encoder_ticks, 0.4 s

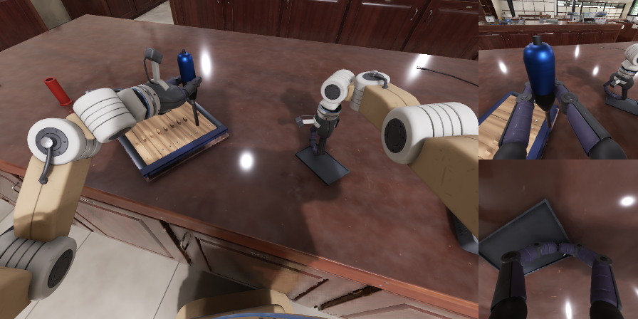R joints 70 11 -4 15 -50 -80 48, 551 -327 5, 0 0 -100, 99 -13 0, 1, tips 0 -10 131, 0 8 131. L joints 42 6 -22 100 -40 -44 137, 585 19 264, 76 -61 -23, -61 -79 6, 13, tips 0 -9 150, 0 -39 157. Torso joints 434. Base. Head -8 50. Camera 105 -12 538, 63 -9 -77, -14 -99 0
2848,2177,2007,2222,1475,1141,2594,1,0,-10,131,0,8,131,2524,2115,1801,3187,1592,1543,3611,13,0,-9,150,0,-39,157,434,0,0,2048,1956,2618

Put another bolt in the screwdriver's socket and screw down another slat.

2824,2178,2008,2275,1318,1127,2755,0,0,-7,129,0,5,129,2525,2115,1801,3188,1591,1541,3612,0,6,-58,108,-6,26,139,434,0,0,2048,1957,2618
